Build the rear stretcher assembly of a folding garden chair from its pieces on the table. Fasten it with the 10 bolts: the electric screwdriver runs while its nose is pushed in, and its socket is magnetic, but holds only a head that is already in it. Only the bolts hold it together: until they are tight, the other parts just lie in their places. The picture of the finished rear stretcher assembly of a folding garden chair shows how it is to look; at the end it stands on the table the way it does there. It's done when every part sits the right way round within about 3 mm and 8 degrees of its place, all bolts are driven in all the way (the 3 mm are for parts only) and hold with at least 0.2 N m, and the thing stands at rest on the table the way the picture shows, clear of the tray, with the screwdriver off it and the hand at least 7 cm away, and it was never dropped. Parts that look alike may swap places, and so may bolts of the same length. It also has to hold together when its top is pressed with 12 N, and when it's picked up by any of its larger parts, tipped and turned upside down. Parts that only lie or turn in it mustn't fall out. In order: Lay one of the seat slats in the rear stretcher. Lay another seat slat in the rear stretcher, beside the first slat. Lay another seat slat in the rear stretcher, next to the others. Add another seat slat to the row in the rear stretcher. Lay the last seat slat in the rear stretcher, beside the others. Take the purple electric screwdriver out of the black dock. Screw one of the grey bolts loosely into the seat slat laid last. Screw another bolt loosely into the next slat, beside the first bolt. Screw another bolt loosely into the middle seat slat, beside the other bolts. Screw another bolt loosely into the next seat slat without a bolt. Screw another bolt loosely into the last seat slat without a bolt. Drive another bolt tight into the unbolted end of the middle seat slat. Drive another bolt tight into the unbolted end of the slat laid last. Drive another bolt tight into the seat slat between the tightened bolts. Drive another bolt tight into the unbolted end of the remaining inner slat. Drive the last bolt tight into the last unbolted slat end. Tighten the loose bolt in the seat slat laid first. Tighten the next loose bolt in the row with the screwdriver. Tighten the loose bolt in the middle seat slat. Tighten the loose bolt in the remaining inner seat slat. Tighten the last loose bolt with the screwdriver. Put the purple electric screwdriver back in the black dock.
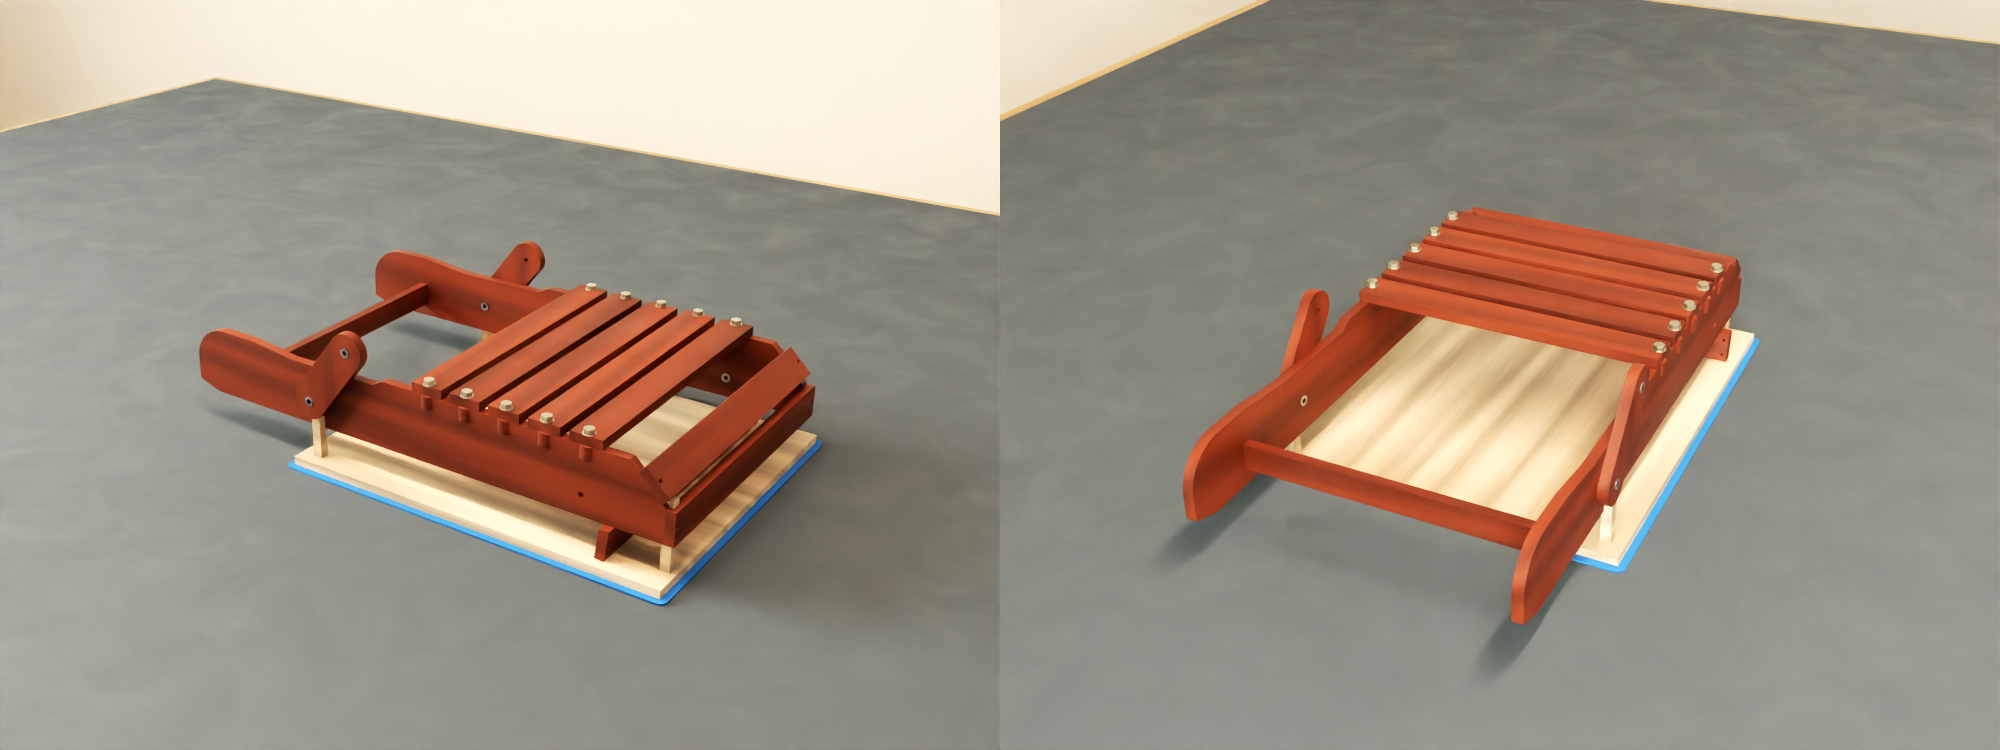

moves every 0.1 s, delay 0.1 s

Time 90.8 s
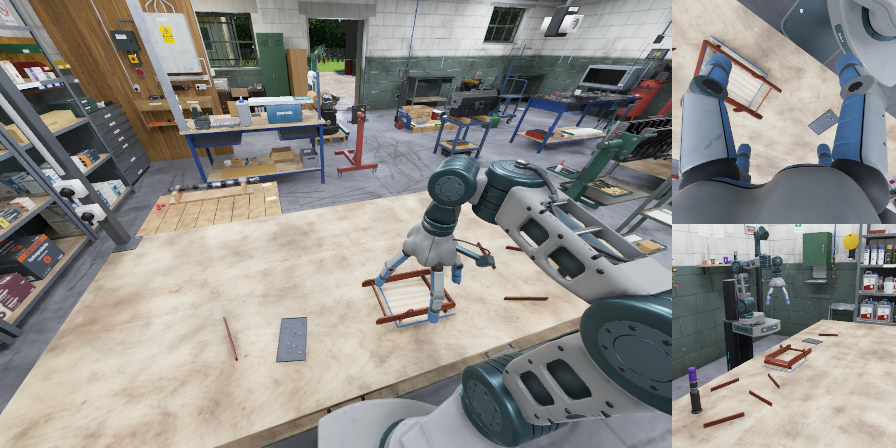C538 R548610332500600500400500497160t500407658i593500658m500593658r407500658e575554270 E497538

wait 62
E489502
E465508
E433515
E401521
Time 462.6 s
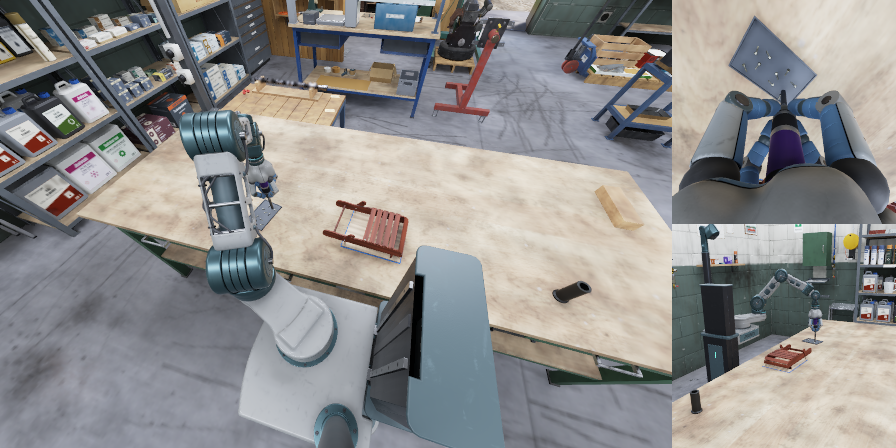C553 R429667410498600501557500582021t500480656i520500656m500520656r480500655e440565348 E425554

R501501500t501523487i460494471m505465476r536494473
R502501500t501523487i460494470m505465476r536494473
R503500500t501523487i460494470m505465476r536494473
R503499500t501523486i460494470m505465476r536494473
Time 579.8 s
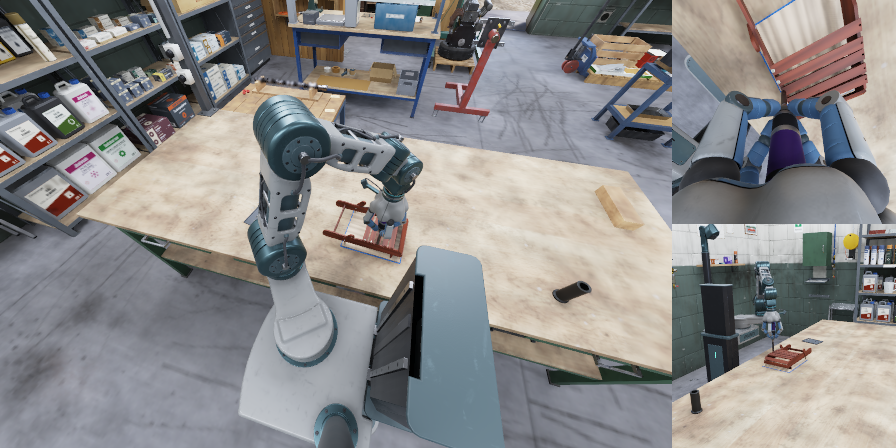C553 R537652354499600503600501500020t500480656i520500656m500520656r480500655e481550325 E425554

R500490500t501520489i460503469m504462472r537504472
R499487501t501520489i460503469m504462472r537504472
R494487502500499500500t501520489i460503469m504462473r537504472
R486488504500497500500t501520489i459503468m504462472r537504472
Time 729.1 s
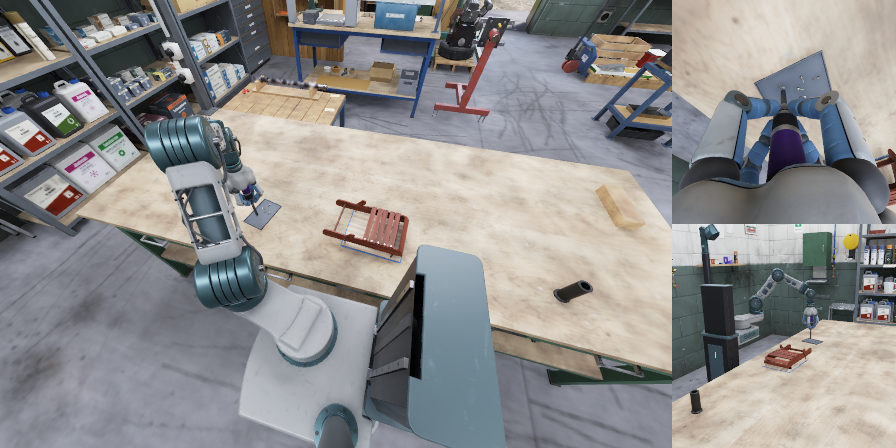C553 R414665400501600502599499486020t500480655i520500656m500519655r480500654e431563339 E425554

R500503502i463489472r536490473
R501502500t500526484i463489472r536490473
R501501499501500501500i463489472r536490473
R499501498501498500500t500525485i463489472r536490473
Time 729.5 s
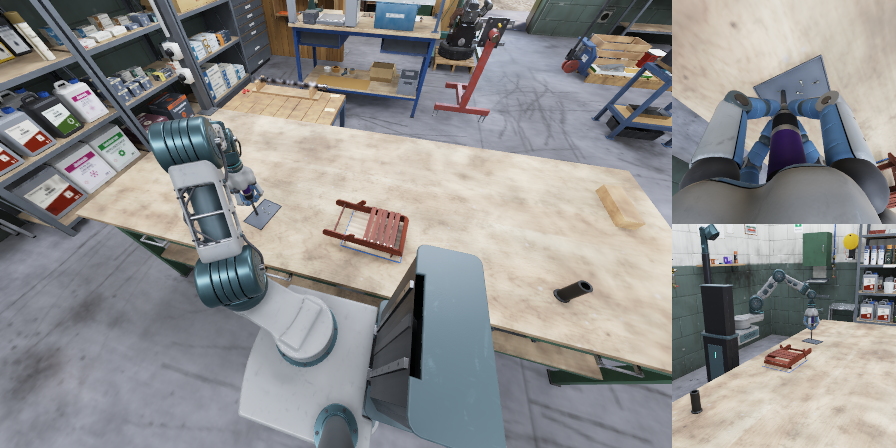C553 R414666401501600502599499486020t500480655i520500656m500519655r480500654e430564340 E425554

R498500496500495500500i463489472r536490473
R497501494500491500500i463489472r536490473
R497501494500488500500i463489472r536490473
R497501493500485500500i463489472r536490473
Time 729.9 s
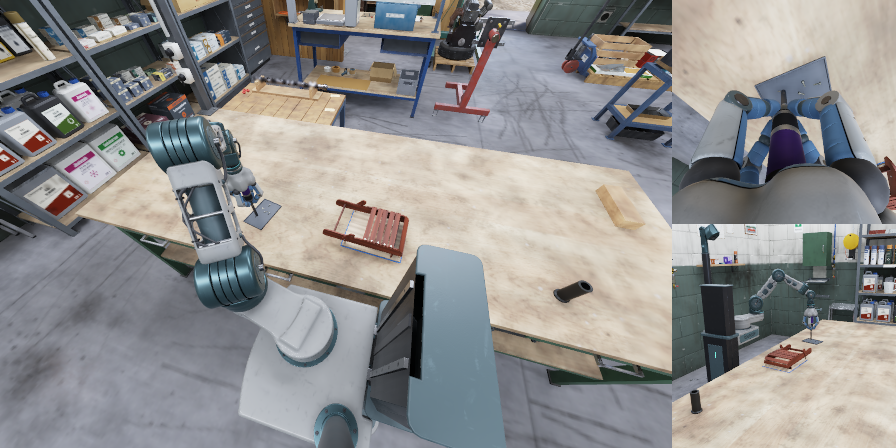C553 R413667400501600503600500493020t500480655i520500655m500519655r480500654e430563339 E425554

R496501493499482500500i463489472r536490473
R496500492499482500500i463489472r536490473
R496500492499483500500i463489472r536490473
R496500492500485500500t500526484i463489472r536490473
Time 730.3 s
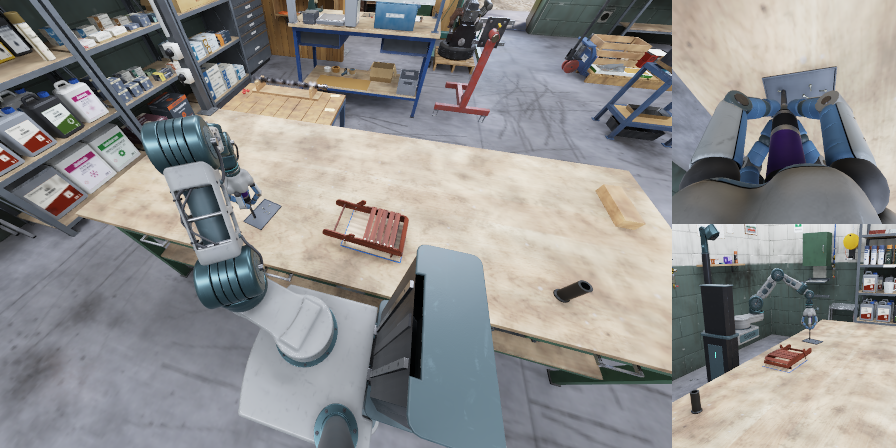C553 R412667397500600503598499518020t500480655i520500655m500519655r480500654e430562337 E425554

R497500493500489500500i463489472r536490473
R497500494500494500500t500525485i463489472r536490473
R497500495i463489472r536490473
R498499497499499500500i463489472r536490473
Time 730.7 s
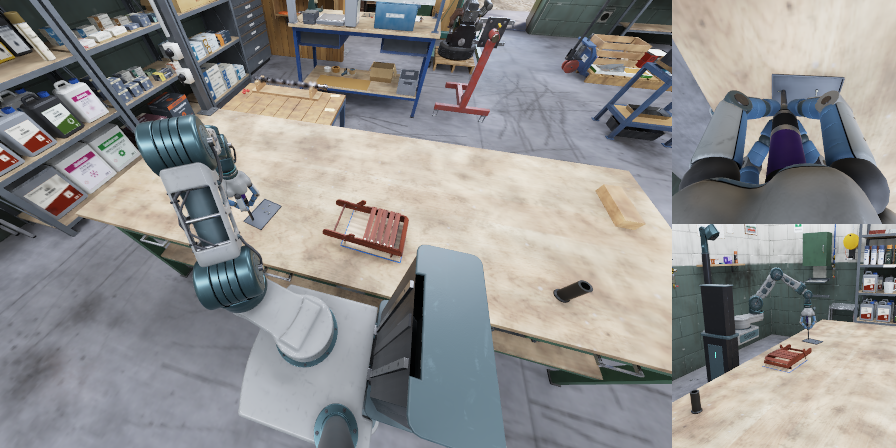C553 R410666394500600503594499534020t500480655i520500655m500519655r480500654e429561335 E425554

R499498499t500526484i463489472r536490473
R500497501i463489472r536490473
R501495502i463489472r536490473
R503496503t500525485i463489472r536490473
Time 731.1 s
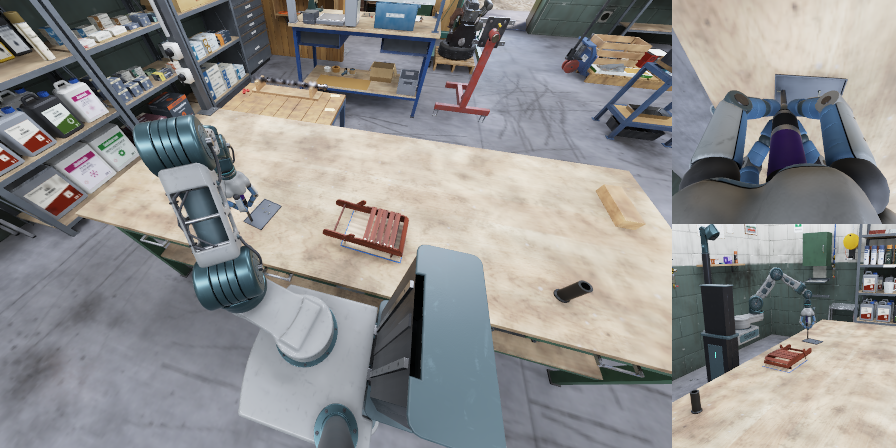C553 R410666393500600502594499535020t500480655i520500655m500519655r480500654e429561335 E425554

R504498505i463489472r536490473
R504499505i463489472r536490473
R503499504t500526484i463489472r536490473
Ri463489472r536490473
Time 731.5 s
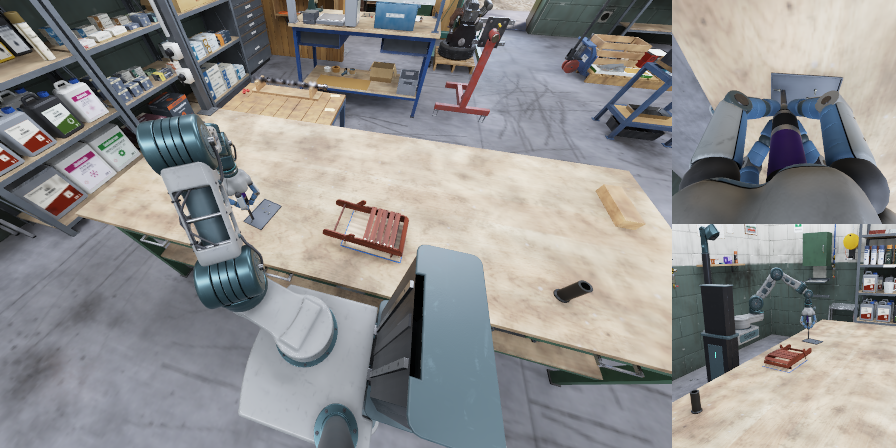C553 R411665395500600502594500535020t500480655i520500655m500519655r480500654e430561336 E425554

Rt500525485i463489472r536490473
Ri463489472r536490473
Ri463489472r536490473
Rt500526484i463489472r536490473
Ri463489472r536490473
Rt500525485i463489472r536490473
Ri463489472r536490473
Ri463489472r536490473
Rt500526484i463489472r536490473
Ri463489472r536490473
Rt500525485i463489472r536490473
Ri463489472r536490473
Ri463489472r536490473
Rt500526484i463489472r536490473
Ri463489472r536490473
Rt500525485i463489472r536490473
Ri463489472r536490473
Ri463489472r536490473
Ri463489472r536490473
Rt500526484i463489472r536490473
Ri463489472r536490473
Rt500525485i463489472r536490473
Ri463489472r536490473
Ri463489472r536490473
Ri463489472r536490473
Ri463489472r536490473
Ri463489472r536490473
Ri463489472r536490473
Ri463489472r536490473
Ri463489472r536490473
Ri463489472r536490473
Ri463489472r536490473
Ri463489472r536490473
Ri463489472r536490473
Ri463489472r536490473
R499499500i463489472r536490473
Ri463489472r536490473
R499500500i463489472r536490473
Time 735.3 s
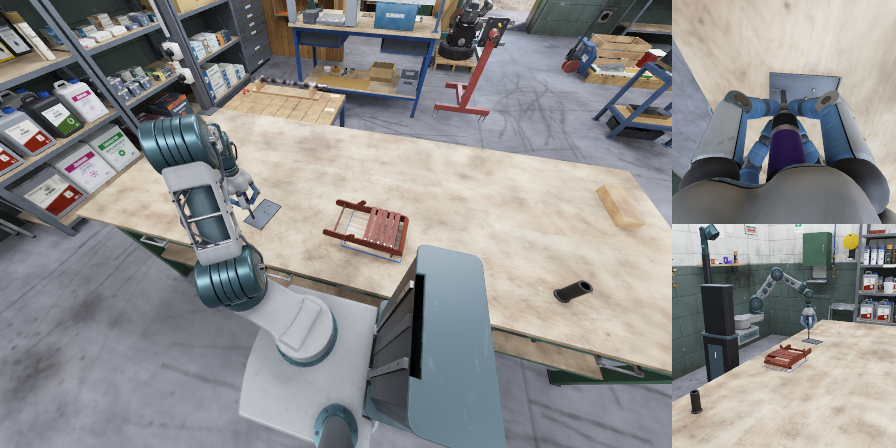C553 R411665396500600502594500535020t500480655i520500655m500519655r480500654e430561336 E425554

R499501500i463489472r536490473
R500502500i463489472r536490473
R500501499i463489472r536490473
R499500498i463489472r536490473
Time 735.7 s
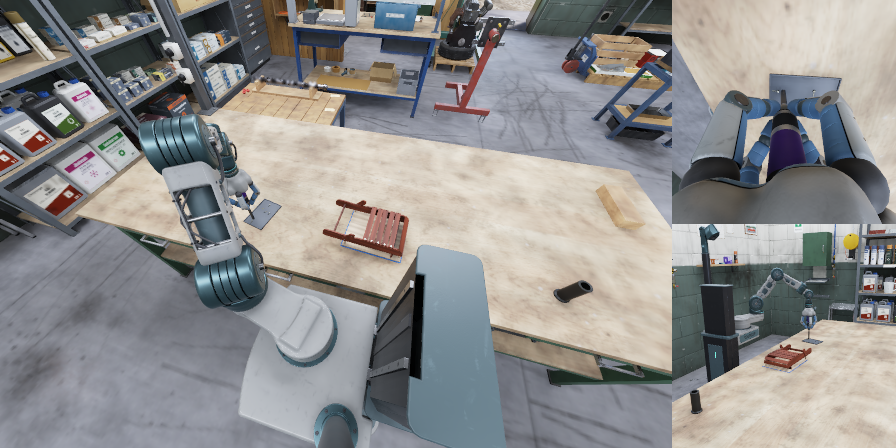C553 R411666396500600502594499535020t500480655i520500655m500519655r480500654e430562337 E425554

R498499496i463489472r536490473
R498499495i463489472r536490473
R498499496i463489472r536490473
R499498497i463489472r536490473
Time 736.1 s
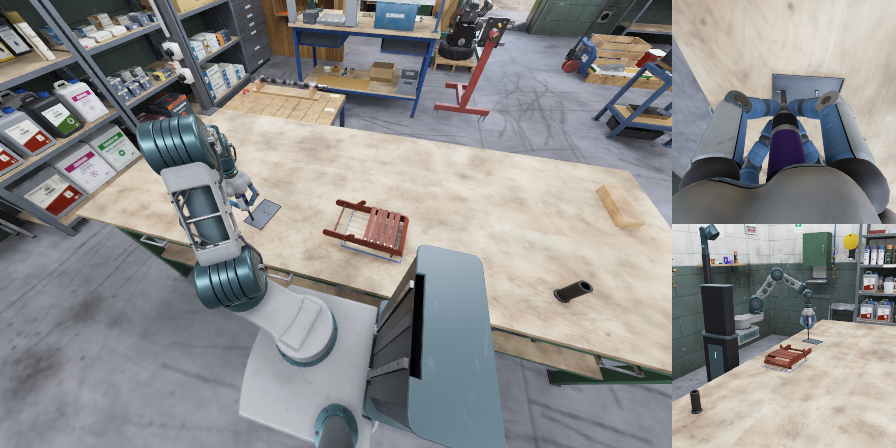C553 R410666394500600502594499535020t500480655i520500655m500519655r480500654e430561336 E425554

R500497498t500526484i463489472r536490473
R500496497i463489472r536490473
R499497497i463489472r536490473
R499497497t500525485i463489472r536490473
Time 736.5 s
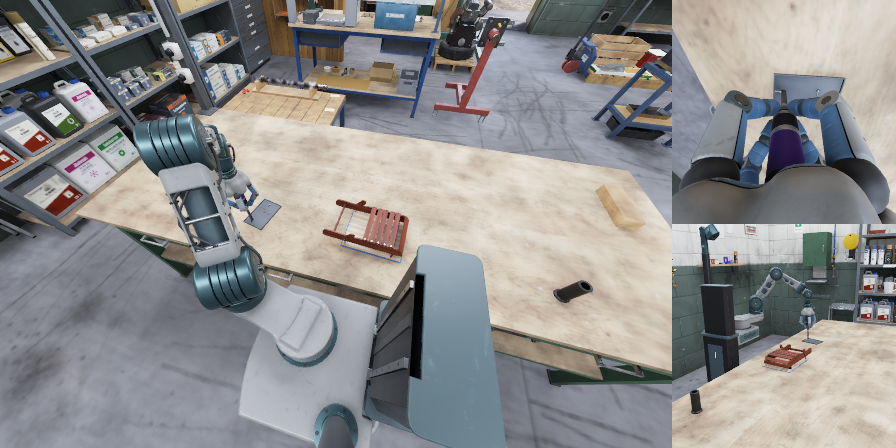C553 R410665393500600503594499535020t500480655i520500655m500519655r480500654e430561335 E425554

R499497497i463489472r536490473
R498497497i463489472r536490473
R498498497t500526484i463489472r536490473
R498498497i463489472r536490473
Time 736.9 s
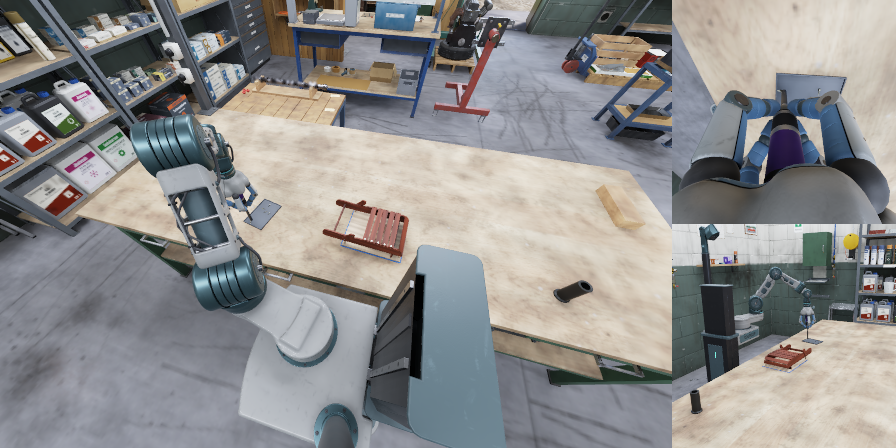C553 R409664392500600503594499535020t500480655i520500655m500519655r480500654e429560333 E425554

R499499497i463489472r536490473
R499499497t500525485i463489472r536490473
R499500497i463489472r536490473
Ri463489472r536490473
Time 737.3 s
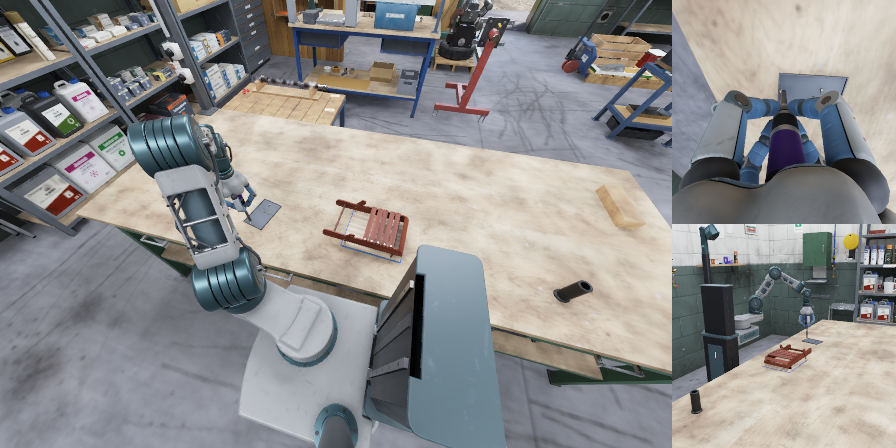C553 R409664391500600503594499535020t500480655i520500655m500519655r480500654e429560333 E425554

Ri463489472r536490473
R500498500i463489472r536490473
R500497500i463489472r536490473
R500496500i463489472r536490473
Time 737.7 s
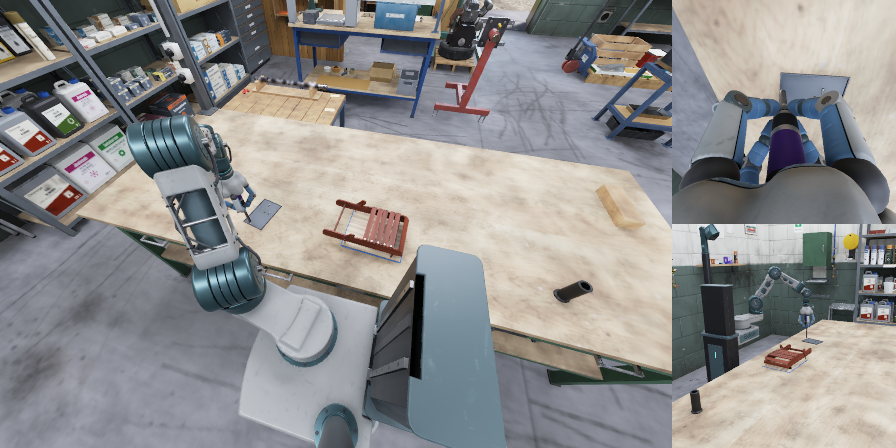C553 R409664391500600502594499535020t500480655i520500655m500519655r480500654e429559332 E425554

R501496500i463489472r536490473
R503497499i463489472r536490473
R504497498i463489472r536490473
R504497498i463489472r536490473
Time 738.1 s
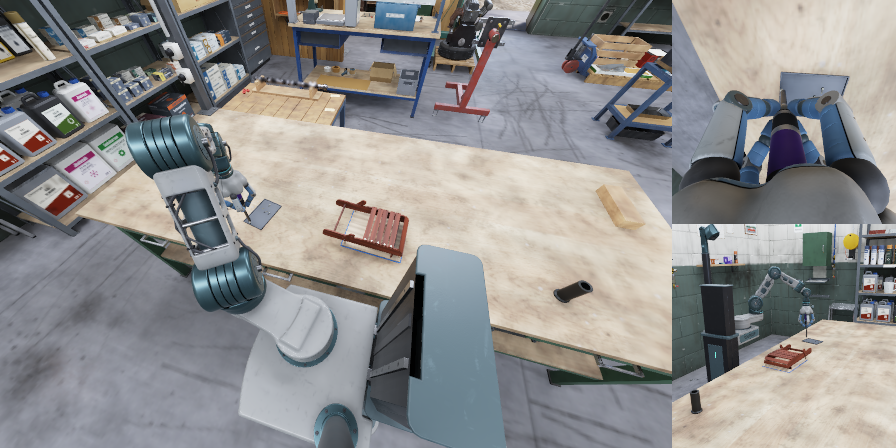C553 R409663391500600502594499535020t500480655i520500655m500519655r480500654e430559332 E425554

R504497498i463489472r536490473
Ri463489472r536490473
Ri463489472r536490473
Ri463489472r536490473
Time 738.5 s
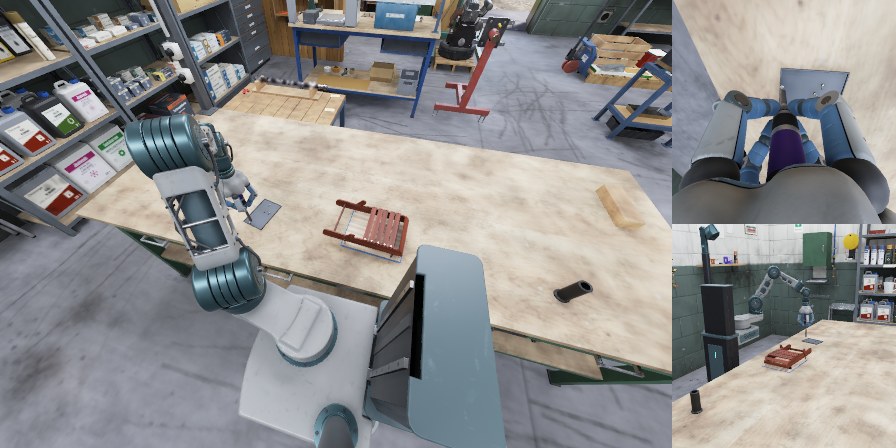C553 R411662390500600502594500535020t500480655i520500655m500519655r480500654e430558331 E425554

Ri463489472m500472481r536490473
Ri463489472r536490473
Ri463489472r536490473
Ri463489472r536490473
Ri463489472r536490473
Ri463489472r536490473
Ri463489472r536490473
Ri463489472r536490473
Ri463489472r536490473
Ri463489472r536490473
Ri463489472r536490473
Ri463489472r536490473
Ri463489472r536490473
Ri463489472r536490473
Ri463489472r536490473
Ri463489472r536490473
Ri463489472r536490473
Ri463489472r536490473
Ri463489472r536490473
Ri463489472r536490473
Ri463489472r536490473
Ri463489472r536490473
Ri463489472r536490473
Ri463489472r536490473
Ri463489472r536490473
Ri463489472r536490473
Ri463489472r536490473
Ri463489472r536490473
Ri463489472r536490473
Ri463489472r536490473
Ri463489472r536490473
Ri463489472r536490473
Ri463489472r536490473
Ri463489472r536490473
Ri463489472r536490473
Ri463489472r536490473
Ri462489472r536490473
Ri462489472r536490473
Ri463489472r536490473
Ri463489472r536490473
Ri463489472r536490473
Ri462489472r536490474
Ri462489472r536490474
Ri462489472r536490473
Ri463489472r536490473
Ri463489472r536490473
Ri462489472r536490474
R499501500i462489472r536490474
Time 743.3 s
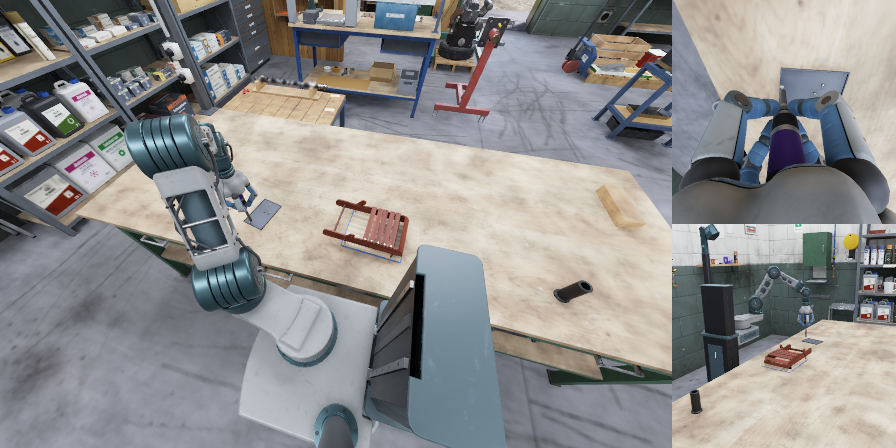C553 R411662390500600502594499535020t500480655i520500655m500519655r480500654e430558331 E425554

R497503500i462489472r536490474
R495502500i462489472r536490473
R495500500i462489472r536490473
R496499500i462489472r536490474
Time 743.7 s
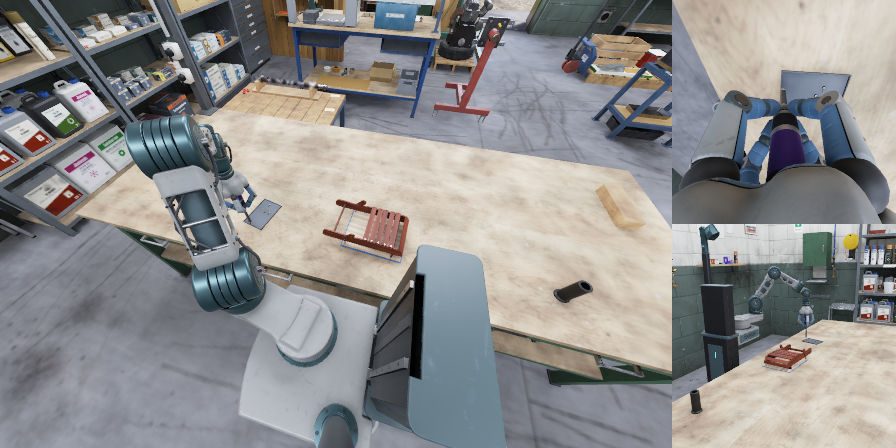C553 R409663390500600502594499535020t500480655i520500656m500519655r480500654e430559331 E425554

R498500500i462489472r536490474
Ri462489472r536490474
Ri462489472r536490474
Ri462489472r536490474
Ri462489472r536490474
Ri462489472r536490474
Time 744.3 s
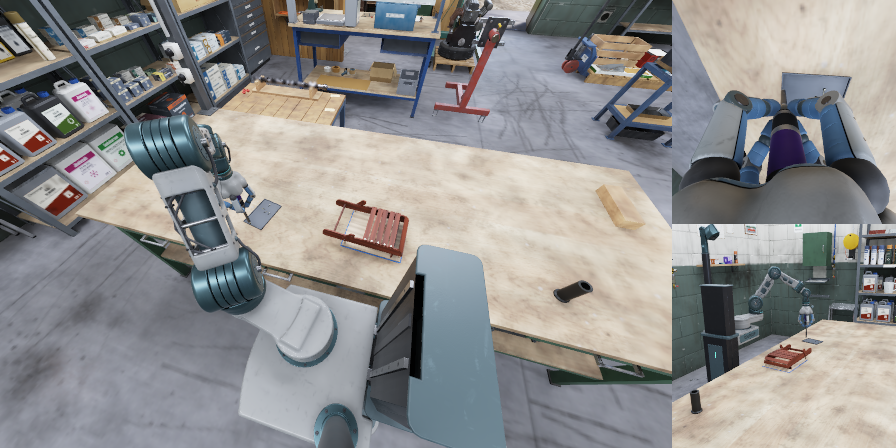C553 R408663390500600502594499535020t500480655i520500656m500519655r480500654e429559332 E425554

Ri462489472r536490474
Ri462489472r536490474
Ri462489472r536490474
Ri462489472r536490474
Ri462489472r536490474
Ri462489472r536490474
Ri462489472r536490474
Ri462489472r536490474
Ri462489472r536490474
Ri462489472r536490474
Ri462489472r536490474
Ri462489472r536490474
Ri462489472r536490474
Ri462489472r536490474
Ri462489472r536490474
Ri462489472r536490474
Ri462489472r536490474
R501499500i462489472r536490474
Ri462489472r536490474
Ri462489472r536490474
Ri462489472r536490474
Ri462489472r536490474
Ri462489472r536490474
Ri462489472r536490474
Ri462489472r536490474
Ri462489472r536490474
Ri462489472r536490474
Ri462489472r536490474
Ri462489472r536490474
Ri462489472r536490474
Ri462489472r536490474
Ri462489472r536490474
Ri462489472r536490474
Ri462489472r536490474
Ri462489472r536490474
Ri462489472r536490474
Ri462489472r536490474
R499500500i462489472r536490474
Ri462489472r536490474
R500499500i462489472r536490474
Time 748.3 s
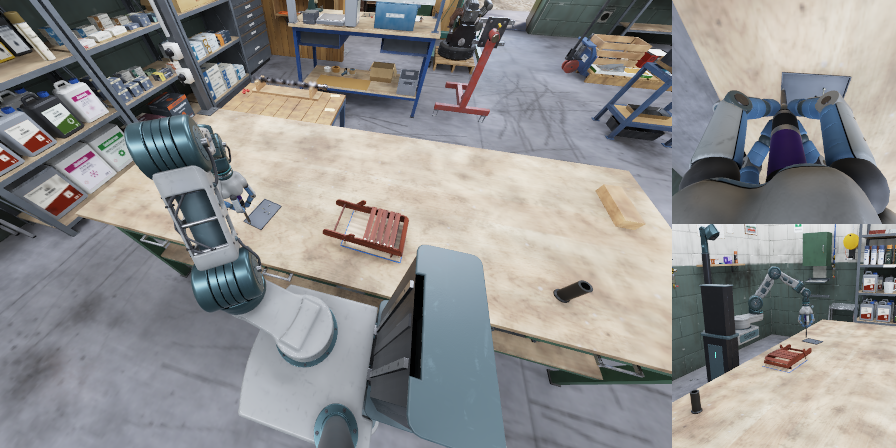C553 R409664390500600502594499535020t500480655i520500656m500519655r480500654e429559332 E425554

Ri462489472r536490474
Ri462489472r536490473
Ri462489472r536490473
Ri462489472r536490474
Ri462489472r536490474
Ri462489472r536490474
Ri462489472r536490474
Ri462489472r536490473
Ri462489472r536490473
Ri462489472r536490474
Ri462489472r536490474
Ri462489472r536490474
Ri462489472r536490473
Ri462489472r536490473
Ri462489472r536490474
Ri462489472r536490474
Ri462489472r536490474
Ri462489472r536490474
Ri462489472r536490474
Ri462489472r536490474
Ri462489472r536490474
Ri462489472r536490474
Ri462489472r536490474
Ri462489472r536490474
Ri462489472r536490474
Ri462489472r536490474
Ri462489472r536490474
R500499499i462489472r536490474
Ri462489472r536490474
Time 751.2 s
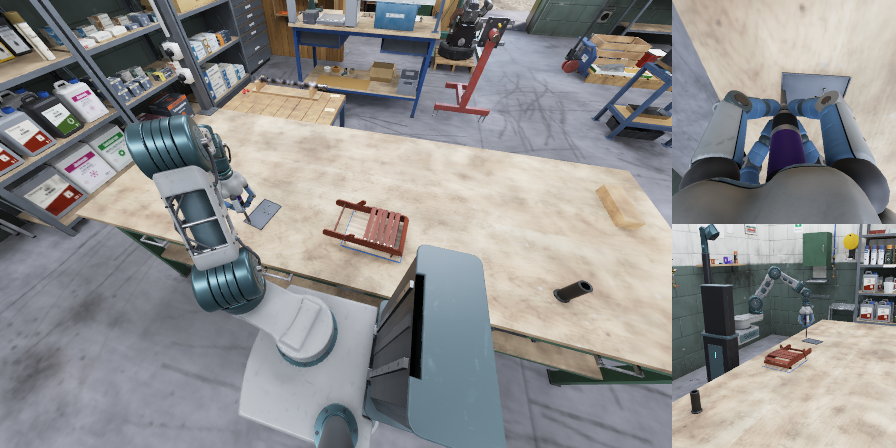C553 R409664390500600502594499535020t500480655i520500656m500519655r480500654e429559332 E425554

Ri462489472r536490474
Ri462489472r536490474
Ri462489472r536490474
Ri462489472r536490474
Ri462489472r536490474
Ri462489472r536490474
Ri462489472r536490474
Ri462489472r536490474
Ri462489472r536490474
Ri462489472r536490474
Ri462489472r536490474
Ri462489472r536490474
Ri462489472r536490474
Ri462489472r536490474
Ri462489472r536490474
Ri462489472r536490474
Ri462489472r536490474
Ri462489472r536490474
R500500500i462489472r536490474
R500502500i462489472r536490474
R501504500500494500500i462489472r536490474
R501501500500475500500i462489472r536490474
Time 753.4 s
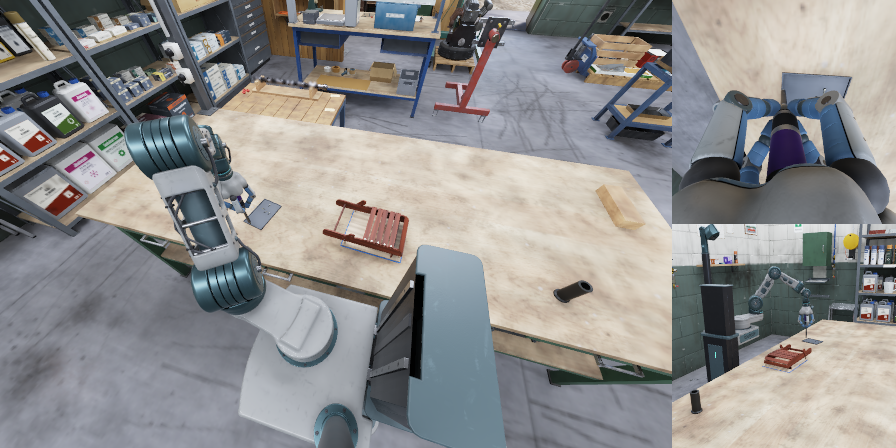C553 R408664390500600502594499535020t500480655i520500655m500519655r480500654e429559332 E425554

R500498500500457500500i462489472r536490474
R500499501500449500500i462490472r536490474
R501499500500461501500i462490472r536490474
R500499500499500501500i462490472r536490474
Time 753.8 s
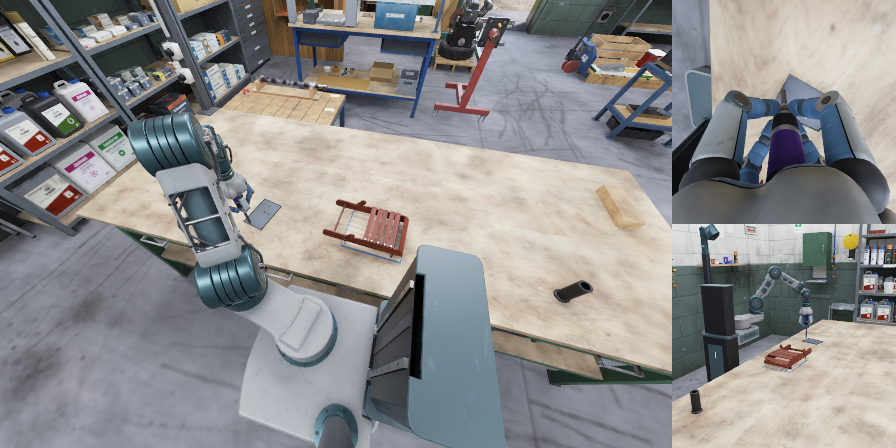C553 R409665390499600502563499578020t500480655i520500656m500519655r480500654e430559333 E425554

R499499500499535500500i462490472r536490474
R499499500500550499500i462490472r536490474
R500499499501545499500i462490472r536490474
R500500499501526500500i462490472r536490474
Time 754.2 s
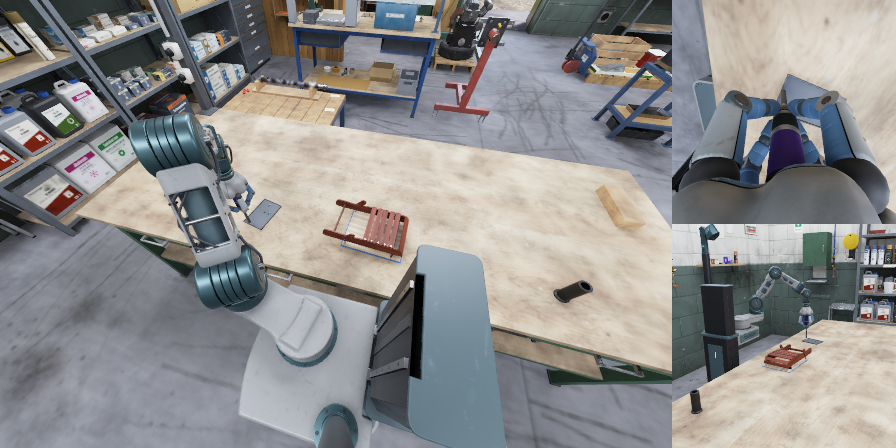C553 R409665390499600501584500555020t500480655i520500656m500519655r480500654e430559333 E425554

R501500500i462490472r536490473
Ri462490472r536490474
Ri462490472r536490474
R500500500i462490471r536490473
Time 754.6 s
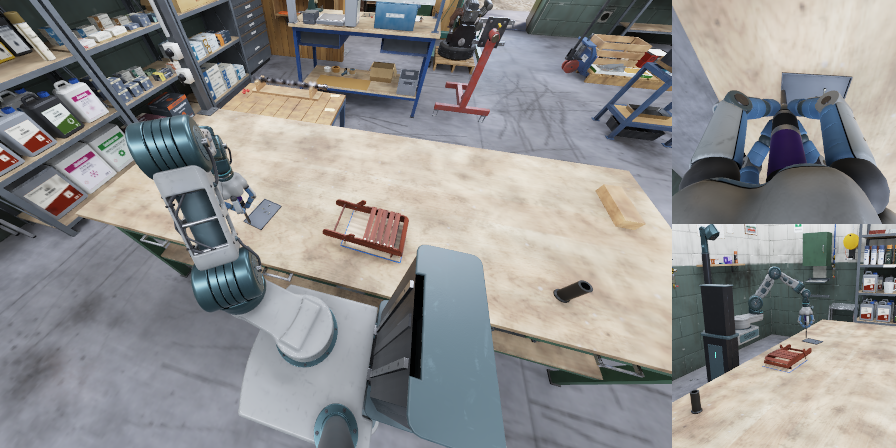C553 R409665390499600502594500534020t500480655i520500655m500519655r480500654e429559332 E425554

Ri462490471r536490473
Ri462490471r536490473
Ri462490472r536490474
Ri462490472r536490474
Ri462490472r536490474
R500498500i462490471r536490473
R500494500i462490471r536490473
R500487500i462490472r536490474
